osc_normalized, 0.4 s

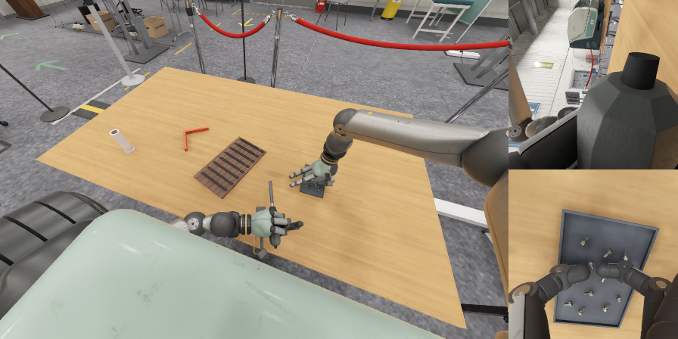R 550 -90 6, -13 2 -99, -29 96 5, 5, tips 0 -12 129, 23 103 129, 0 11 130, -23 103 129. L 320 -46 116, 35 -94 0, 0 0 -100, 0, tips 0 1 139, 23 33 50, 0 17 78, -23 33 50. Base. Head 20 55. Camera 122 26 635, 54 20 -82, 35 -94 0

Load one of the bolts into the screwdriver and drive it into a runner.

[0.002, -0.001, -0.008, 0.000, 0.000, 0.000, 0.91, 0.000, 0.000, 0.000, 0.000, 0.000, 0.000, 0.000, 0.000, 0.000, 0.000, 0.000, 0.000, 0.000, 0.000, 0.000, 0.000, 0.000, 0.000, 1.00, 0.000, 0.000, 0.000, 0.000, 0.000, 0.000, 0.000, -0.003, 0.003, 0.000, 0.000, 0.000, 0.000, 0.000, 0.000, 0.000, 0.000]
